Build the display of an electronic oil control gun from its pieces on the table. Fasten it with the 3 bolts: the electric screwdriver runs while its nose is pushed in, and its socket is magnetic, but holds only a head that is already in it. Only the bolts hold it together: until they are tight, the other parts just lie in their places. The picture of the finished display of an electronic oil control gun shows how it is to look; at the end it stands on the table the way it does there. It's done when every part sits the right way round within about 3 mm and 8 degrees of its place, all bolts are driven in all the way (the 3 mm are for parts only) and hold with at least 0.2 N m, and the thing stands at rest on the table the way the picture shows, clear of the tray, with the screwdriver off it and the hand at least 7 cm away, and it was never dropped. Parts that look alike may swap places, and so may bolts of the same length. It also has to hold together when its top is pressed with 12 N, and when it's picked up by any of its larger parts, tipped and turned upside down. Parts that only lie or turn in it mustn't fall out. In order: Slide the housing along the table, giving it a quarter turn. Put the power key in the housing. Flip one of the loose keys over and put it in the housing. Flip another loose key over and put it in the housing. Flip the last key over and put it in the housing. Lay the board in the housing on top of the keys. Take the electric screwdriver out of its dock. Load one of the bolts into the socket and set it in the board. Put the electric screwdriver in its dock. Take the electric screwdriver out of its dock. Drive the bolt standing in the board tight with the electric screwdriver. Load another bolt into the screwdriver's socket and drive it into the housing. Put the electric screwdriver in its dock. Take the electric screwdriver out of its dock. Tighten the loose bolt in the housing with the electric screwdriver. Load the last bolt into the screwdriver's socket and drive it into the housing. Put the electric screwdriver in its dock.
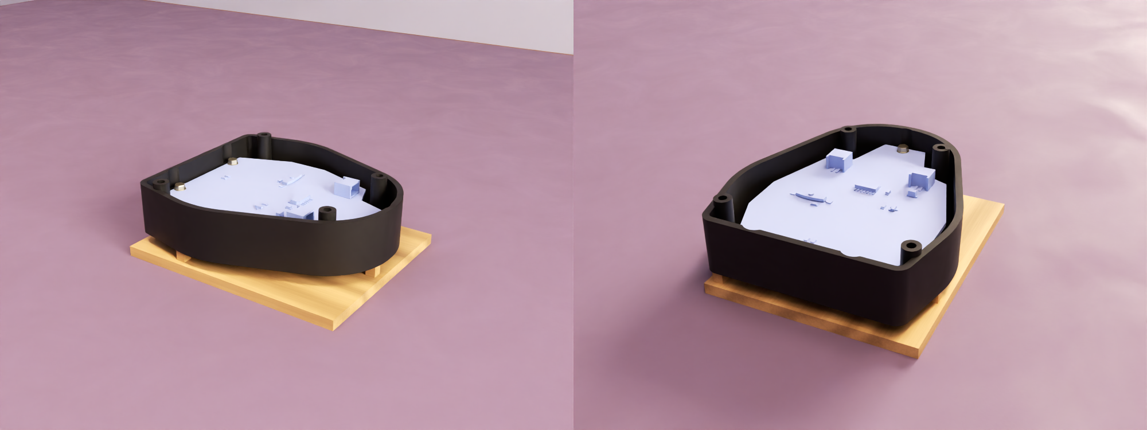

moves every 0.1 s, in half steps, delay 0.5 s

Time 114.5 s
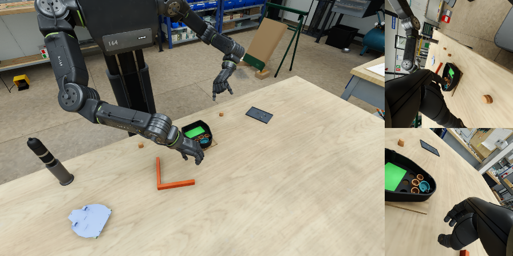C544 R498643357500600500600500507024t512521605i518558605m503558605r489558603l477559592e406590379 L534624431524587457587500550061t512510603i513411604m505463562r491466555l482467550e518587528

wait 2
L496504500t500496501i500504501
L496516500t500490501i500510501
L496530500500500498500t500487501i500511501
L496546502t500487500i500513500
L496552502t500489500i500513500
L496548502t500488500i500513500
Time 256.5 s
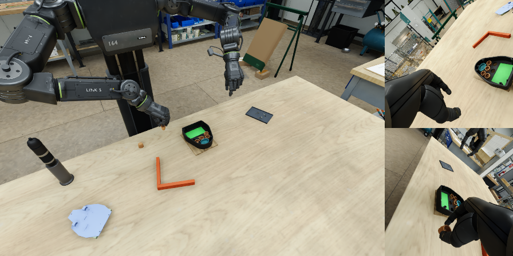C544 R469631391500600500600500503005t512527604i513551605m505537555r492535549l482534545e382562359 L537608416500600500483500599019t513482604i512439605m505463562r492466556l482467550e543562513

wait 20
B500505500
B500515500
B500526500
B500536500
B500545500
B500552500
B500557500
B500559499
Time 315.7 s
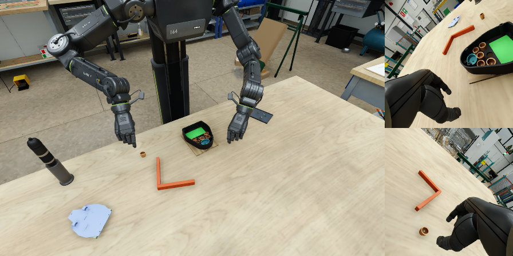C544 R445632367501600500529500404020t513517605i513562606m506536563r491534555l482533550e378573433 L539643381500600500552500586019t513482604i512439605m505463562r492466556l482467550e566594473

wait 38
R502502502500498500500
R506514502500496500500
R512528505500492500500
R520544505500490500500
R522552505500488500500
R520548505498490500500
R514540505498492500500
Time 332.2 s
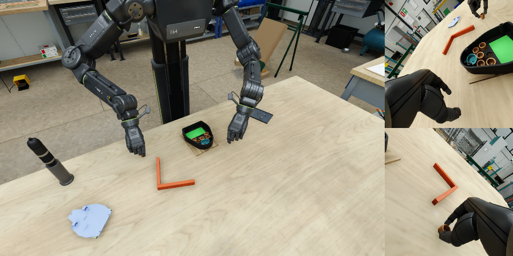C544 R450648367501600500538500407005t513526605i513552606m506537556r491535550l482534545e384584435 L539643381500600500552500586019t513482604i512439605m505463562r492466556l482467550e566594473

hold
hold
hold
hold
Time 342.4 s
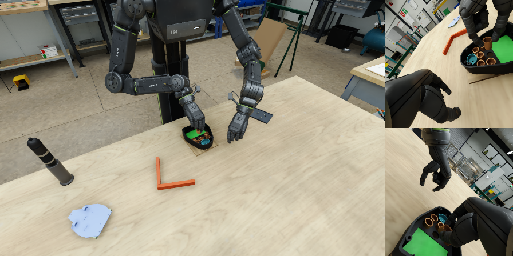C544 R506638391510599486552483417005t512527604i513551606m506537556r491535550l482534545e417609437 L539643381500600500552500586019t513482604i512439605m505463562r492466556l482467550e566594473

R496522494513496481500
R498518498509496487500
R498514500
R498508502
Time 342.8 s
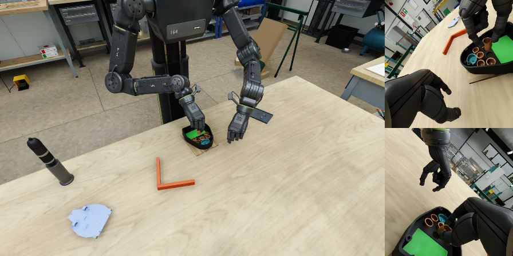C544 R507639390512598487552483417005t513527605i513551606m506537556r491535550l482534545e416608437 L539643381500600500552500586019t513482604i512439605m505463562r492466556l482467550e566594473

R496506502
R496502502500500502500
R498500502498500506500
R502500504493500512500
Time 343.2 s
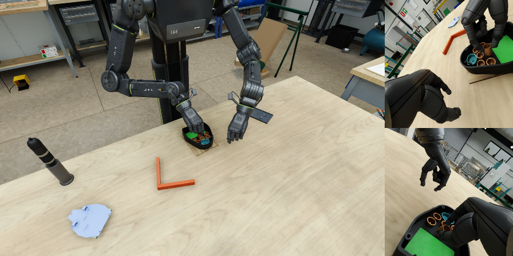C544 R506642390522597495553484417005t513527605i513551606m506537556r491535550l482534545e413607437 L539643381500600500552500586019t513482604i512439605m505463562r492466556l482467550e566594473

R506500506487500519500
R508500507484500523500
R508500507487500521500
R504500504491500515500
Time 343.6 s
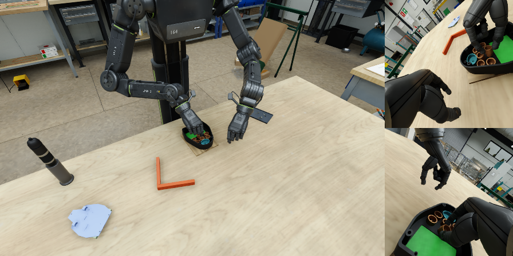C544 R506644390522597496553484417005t513527605i513551606m506537556r491535550l482534545e413607437 L539643381500600500552500586019t513482604i512439605m505463562r492466556l482467550e566594473

R502500504
hold
Ri501493498
hold
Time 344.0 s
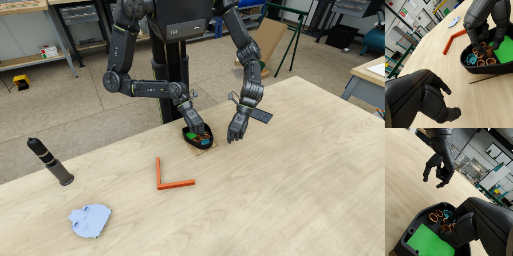C544 R506644390511599488555484418005t513527605i513551606m506537556r491535550l482534545e417609437 L539643381500600500552500586019t513482604i512439605m505463562r492466556l482467550e566594473

hold
Rt501506499i501494498
Rt500502499i500497499
Rt500500499i500501500
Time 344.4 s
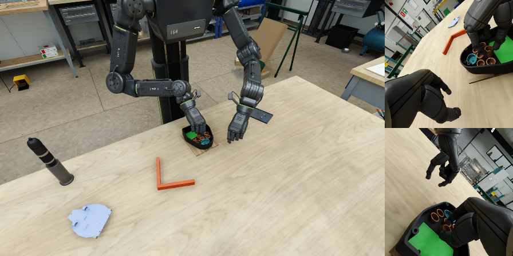C544 R507644390506599486556485419005t513527605i513551606m506537556r491535550l482534545e418609437 L539643381500600500552500586019t513482604i512439605m505463562r492466556l482467550e566594473

Rt500499500
Rt500499500i500502500
Rt500498500i499503500
Rt500497500i499504500
Rt500498500i499505500
Ri499505500
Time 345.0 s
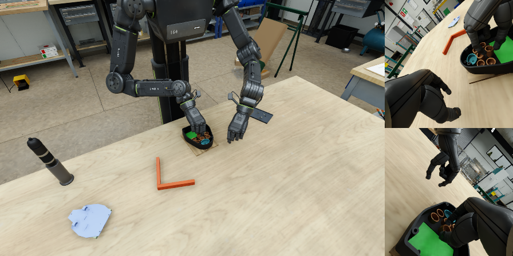C544 R507644390506599486556485419007t512525604i513552605m506537556r491535550l482534545e418609437 L539643381500600500552500586019t513482604i512439605m505463562r492466556l482467550e566594473

R500500500496500498500i500502500m500500502r500500502l500500501
R502500500490500493500t500501500i500499500r500499502l500499502
R502502498485500491500r500498503l500499503
R502500498483500489500m499500502r500499503l500499503
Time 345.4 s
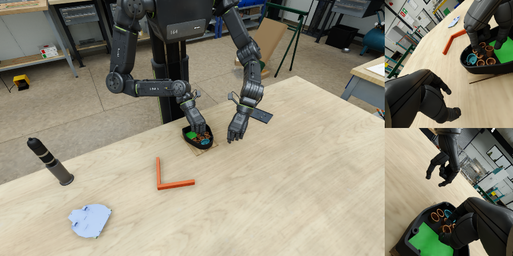C544 R507644390506599486556485419010t512523605i513554605m506537556r491535550l482534545e418609437 L539643381500600500552500586019t513482604i512439605m505463562r492466556l482467550e566594473

R502496500487500491500r500500502l501499502
R502488502l500500501
R500476504500502498500m500500502r500500501l500500501
R500464502506504500500r500500501l500500501e503494484
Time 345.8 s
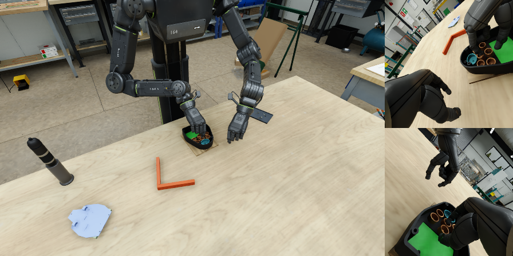C544 R507644390508598482556481419012t512523605i512557605m506537557r491534552l482534547e417610439 L539643381500600500552500586019t513482604i512439605m505463562r492466556l482467550e566594473

R500454502508504501500m500500502
R500452500510504501500m500500502
R500462500
R500480502504502500500
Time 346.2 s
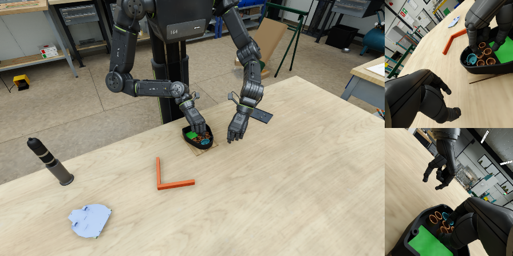C544 R507643389513596476554473421011t512523605i512556605m505537559r492533554l482533549e416610441 L539643381500600500552500586019t513482604i512439605m505463562r492466556l482467550e566594473

R500492502m500500501
hold
hold
hold
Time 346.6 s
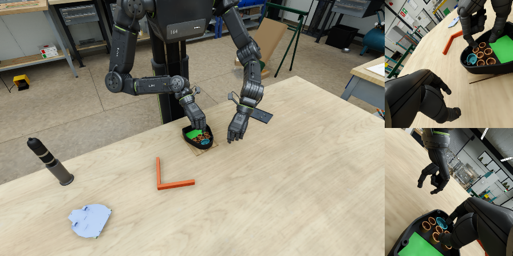C544 R507636389512597480552477418011t512523605i512556605m505537561r492533555l482533550e417609437 L539643381500600500552500586019t513482604i512439605m505463562r492466556l482467550e566594473

hold
hold
hold
hold
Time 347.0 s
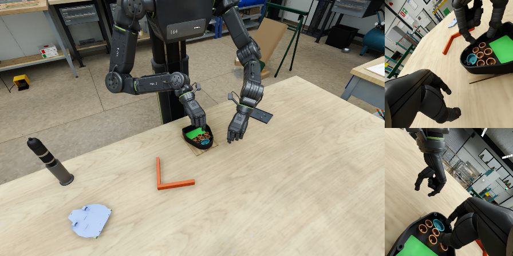C544 R507634389512597481552478417011t512523605i512556605m505537562r492533555l482533550e418609437 L539643381500600500552500586019t513482604i512439605m505463562r492466556l482467550e566594473

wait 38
L500484502
L500468502
L502456502
L500452502
L500464504
hold
hold
hold
hold
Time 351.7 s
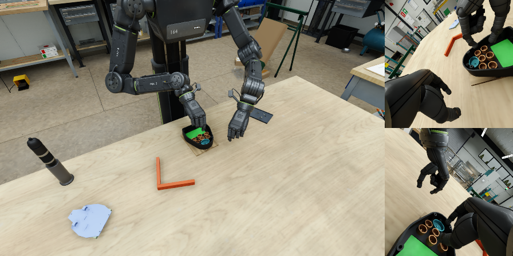C544 R507634389512597481552478417011t512523605i512556605m505537562r492533555l482533550e418609437 L539637381500600500552500586019t513482604i512439605m505463562r492466556l482467550e568593473

hold
hold
B500498500
B499489500
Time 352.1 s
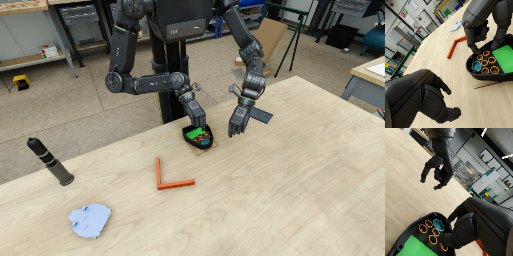C544 R507634389512597481552478417011t512523605i512556605m505537562r492533555l482533550e418609437 L539634382500600500552500586019t513482604i512439605m505463562r492466556l482467550e569592473

B497478500
B497475500
B498483500
hold
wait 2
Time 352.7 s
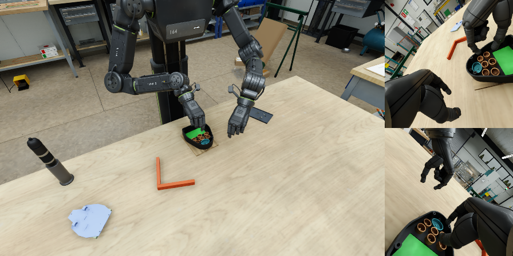C544 R504634388511598481552478418011t512523605i512556605m505537562r492533555l482533550e413609435 L536634380499600500552501586019t513482604i512439605m505463562r492466556l482467550e564592471

L500498502
hold
hold
hold
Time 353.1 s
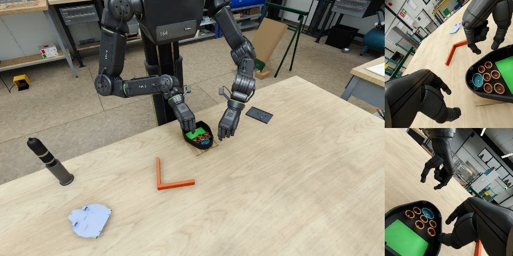C544 R499634386512597481552478417011t512523605i512556605m505537562r492533555l482533550e409609434 L531634378500600500552500586019t513482604i512439605m505463562r492466556l482467550e561592470

hold
hold
hold
hold
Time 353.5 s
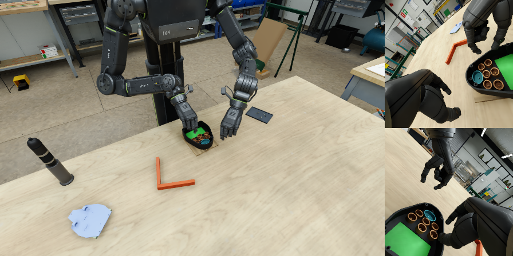C544 R499634386512597481552478417011t512523605i512556605m505537562r492533555l482533550e409609434 L531634378500600500552500586019t513482604i512439605m505463562r492466556l482467550e560592470

hold
hold
hold
R490498493500502500500t500495500i500504500
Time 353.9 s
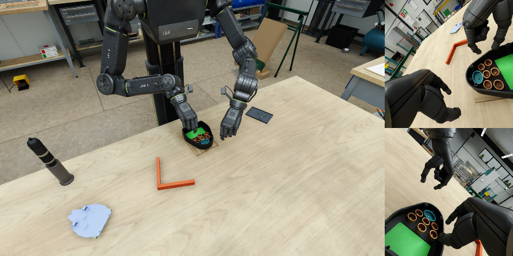C544 R499634386512597481552478417011t512523605i512556605m505537562r492533555l482533550e409609434 L531634378500600500552500586019t513482604i512439605m505463562r492466556l482467550e560592470

R468500472502508500500t500490500i500510500
R441500450504514500500t500485500i500515500
R420500435506520500500t500483500i500517500
R409500426506522502500t500486500i500513500
R405498422506524502500
R405496420506524502500e457466477
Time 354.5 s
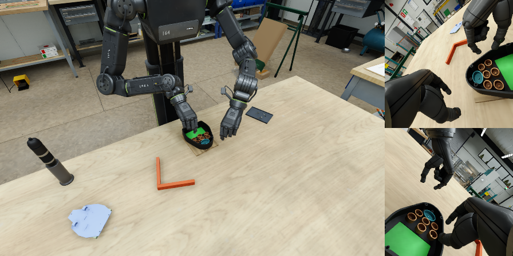C544 R498634385512598481551478417014t512521605i513558605m505537562r492533555l482533550e408608433 L531634378500600500552500586019t513482604i512439605m505463562r492466556l482467550e561592470

R405496420506524502500
R407496420504524502500
R407496420504524502500
R407496422506526500500
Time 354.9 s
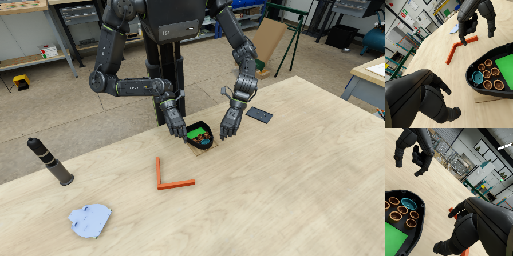C544 R484634373509598484541481411042t512503605i512577606m505537562r492533555l482533550e400604431 L531634378500600500552500586019t513482604i512439605m505463562r492466556l482467550e560592470

R405496422506526500500
R405496422506524502500e484470475
R407496420504524502500
R405496420506524502500
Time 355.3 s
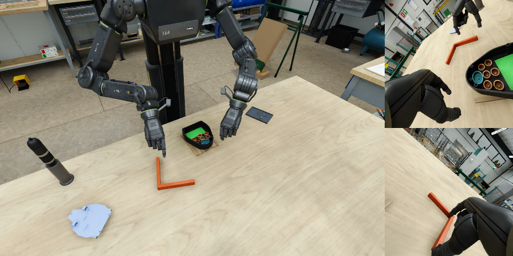C544 R467634358506599486528485405045t512500605i512578605m505537562r492533555l482533550e393598427 L531634378500600500552500586019t513482604i512439605m505463562r492466556l482467550e560592470

R405496418506524502500
R405496420506524502500
R405496420504524502500
R403496422504524502500
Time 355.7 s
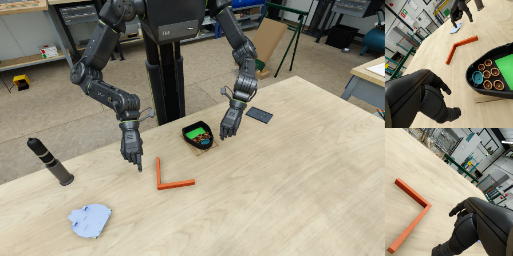C544 R450634343504599490513489401045t512500605i512578605m505537562r492533555l482533550e390593424 L531634378500600500552500586019t513482604i512439605m505463562r492466556l482467550e561592470

R405496422504524502500
R409496424504524502500
R418496429504522502500
R433498444504518502500
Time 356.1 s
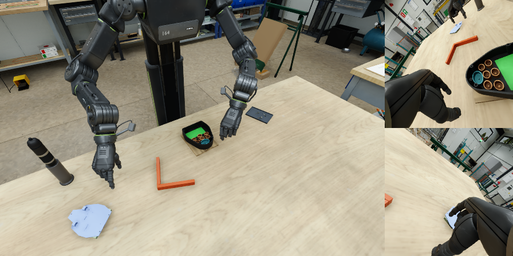C544 R433634329502600494499494400045t512500605i512578605m505537562r492533555l482533550e391589418 L531634378500600500552500586019t513482604i512439605m505463562r492466556l482467550e561592470

R462498467
hold
hold
hold
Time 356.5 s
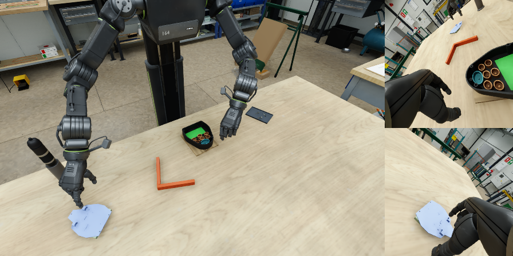C544 R415634314501600497484497401045t512500605i512578605m505537562r492533555l482533550e396585410 L531634378500600500552500586019t513482604i512439605m505463562r492466556l482467550e561592470

hold
hold
hold
hold
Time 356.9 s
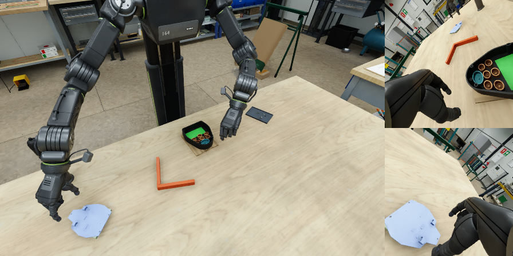C544 R409634308501600499478499402045t512500605i512578605m505537562r492533555l482533550e400583406 L531634378500600500552500586019t513482604i512439605m505463562r492466556l482467550e561592470

hold
hold
hold
hold
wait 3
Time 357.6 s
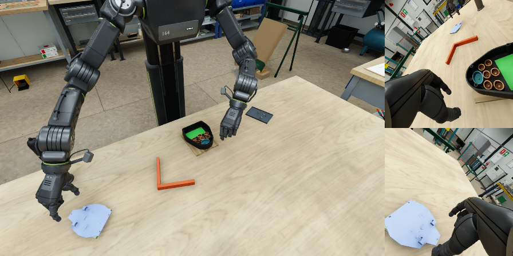C544 R409634308500600498478499402045t512500605i512578605m505537562r492533555l482533550e400583406 L531634378500600500552500586019t513482604i512439605m505463562r492466556l482467550e561592470

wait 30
R502500502
R506510502
R510522501
R514534497
R516542497
R516542497
R516538499
R510528499
R506522500
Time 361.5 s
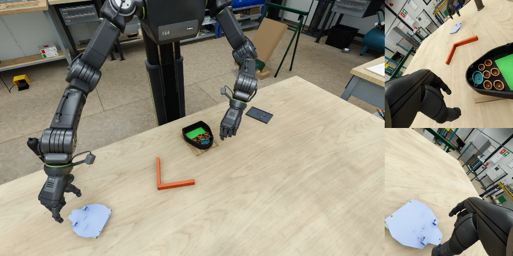C544 R410638308500600499478499402045t512500605i512578605m505537562r492533555l482533550e402584405 L531634378500600500552500586019t513482604i512439605m505463562r492466556l482467550e561592470

R502516502
R502512504
hold
hold
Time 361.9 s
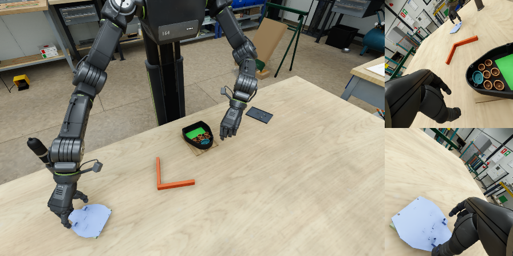C544 R413645306500600499478499402045t512500605i512578605m505537562r492533555l482533550e408585404 L531634378500600500552500586019t513482604i512439605m505463562r492466556l482467550e561592470

R500498504
Rt500502500i500497500
Rt500508500i500492500
Rt500501500i500499500
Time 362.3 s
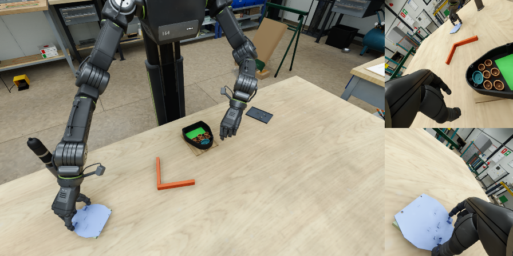C544 R413648306500600498478499402045t512500605i512578605m505537562r492533555l482533550e410585403 L531634378500600500552500586019t513482604i512439605m505463562r492466556l482467550e561592470

Rt501505500i501496500m500500499r500501499l501500499
Rt501508500i501491500m500500497r500500498l501500498
Rt501510500i501490500r500500497
Rt501511500i501489500m500500497l501500498
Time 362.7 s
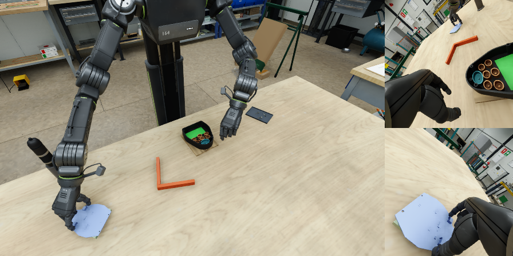C544 R413648306500600498478499402041t512502605i512575605m505537562r492533555l482533550e410585403 L531634378500600500552500586019t513482604i512439605m505463562r492466556l482467550e561592470

Ri500489500m500500497r500500498l501500498
Rr500500498
Ri500490500m500500497r500500498l500500498
Rr500500498l500500498
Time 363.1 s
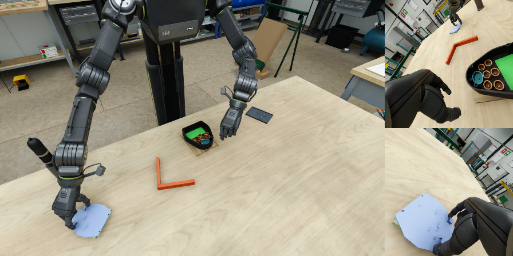C544 R413648306500600498478499402038t512504605i513574605m505537559r492533553l483533548e410585403 L531634378500600500552500586019t513482604i512439605m505463562r492466556l482467550e561592470

Rm500500498r500500498
Rm500500498r500501498l500501498
hold
Rm500501498
Rr500501499l500501499
hold
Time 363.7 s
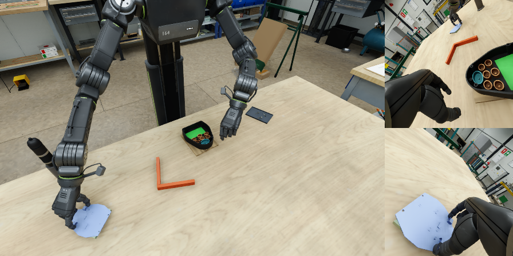C544 R413648306500600498478499402038t512504605i513573605m505537554r492533549l482533544e410585403 L531634378500600500552500586019t513482604i512439605m505463562r492466556l482467550e561592470

hold
Rr499501499l500501500
hold
R504496506
R507490508t500511500r500501500
R517488515500498500500
R531490524500494500500t501511499i501491499
R542494535500486500500t501509499i501493499
R550498539500476500500t500496500i499505500m500499507r500498506l501498505
R500498502500500500500
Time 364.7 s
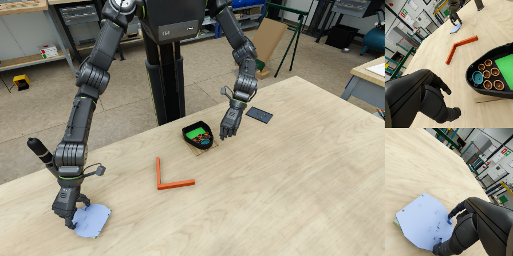C544 R413648307500600499478499402038t513505605i512573605m505538553r491536547l482535543e409585403 L531634378500600500552500586019t513482604i512439605m505463562r492466556l482467550e561592470

R481498489
Ri500502500m500500505
Rr500500502l500500501
Rl500500501
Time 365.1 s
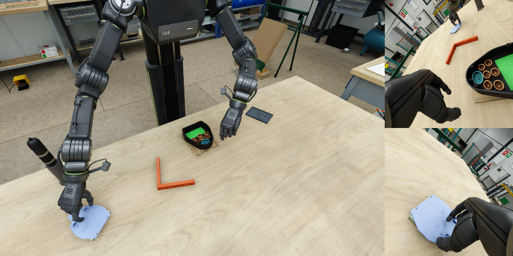C544 R418647311500600498483498401019t513518604i514561605m505538553r491536547l482535543e405589408 L531634378500600500552500586019t513482604i512439605m505463562r492466556l482467550e561592470

Rl500500501
Rr500500501l500500501
hold
hold
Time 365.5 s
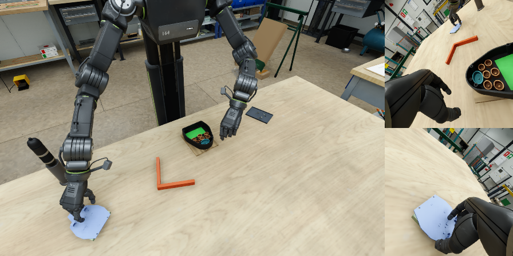C544 R417647310500600499482499402029t513511605i512568605m505537561r491534553l482533548e407588406 L531634378500600500552500586019t513482604i512439605m505463562r492466556l482467550e561592470

hold
hold
hold
hold
hold
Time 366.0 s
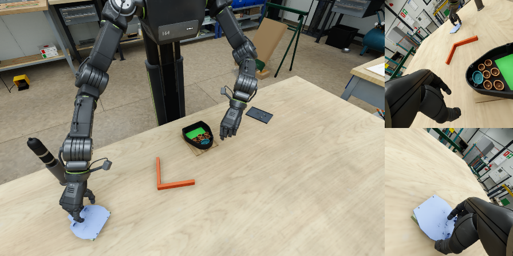C544 R417647310500600499482499402029t513510605i513568605m505537563r491534555l482533549e407588406 L531634378500600500552500586019t513482604i512439605m505463562r492466556l482467550e561592470

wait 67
R496494500500504500500t500496500i500505500
R486488493500510500500t500490500i500510500
R477486486498516500500t500490500
R475492484498518500500
R481500489498514502500i500502500
R490508495
R496510500500504502500
R500506502
